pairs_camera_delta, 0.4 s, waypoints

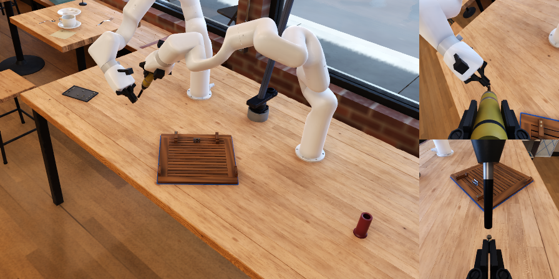R -339 -186 1879, 60 80 0, -61 45 -65, 2. L -232 -265 1724, -44 25 86, 90 20 40, 33. Camera 1137, 6 -80 -60

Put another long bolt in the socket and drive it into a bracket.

R: position x=+9 y=-9 z=-12 rotation rx=+0.2 ry=-0.1 rz=+0.0 grip=-2 | L: position x=+0 y=-1 z=-1 rotation rx=+0.1 ry=-0.1 rz=+0.1 grip=-33
